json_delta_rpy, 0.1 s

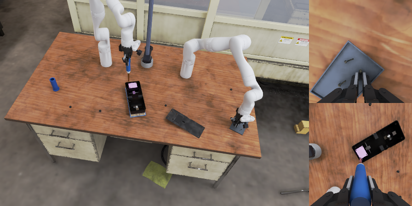R 301 -88 1044, 0 0 -100, 98 -18 0, 30. L 498 705 788, -1 0 -100, 26 -97 0, 7. Camera 1488 197 2151, -62 -4 -79, -14 99 5

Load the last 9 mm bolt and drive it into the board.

{"right": {"grip": 0.23}, "left": {"position": {"x": 0.0, "y": 0.0, "z": -0.9}, "grip": 0.05}}
